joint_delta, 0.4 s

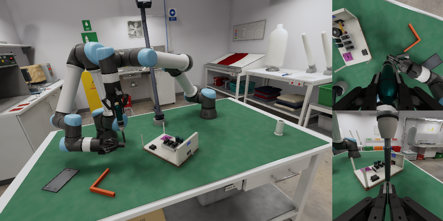R joints -50 6 142 74 41 12, 384 -312 875, 17 97 -18, 99 -17 0, 2. L joints 56 42 38 80 91 72, 387 -289 1075, 2 0 -100, 28 -96 0, 30. Camera 1167 -251 1360, -89 24 -38, 29 95 -8

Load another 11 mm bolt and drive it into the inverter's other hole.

R500500499497500498498 L500501497497500430490
